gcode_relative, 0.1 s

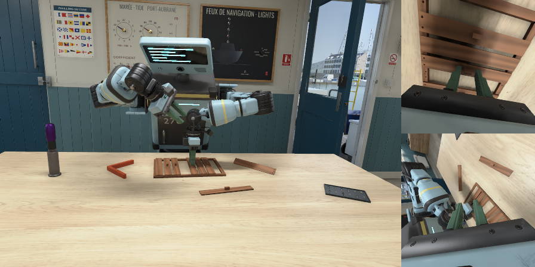R 576 -19 1033, -33 68 -66, 64 -36 -68, 24. L 380 42 793, 0 -1 -100, 100 7 0, 32. Base. Camera 1498 -50 1194, -97 11 -23, 10 99 4

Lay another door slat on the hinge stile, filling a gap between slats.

T2 G91 G1 X0.0 Y-0.1 Z11.4
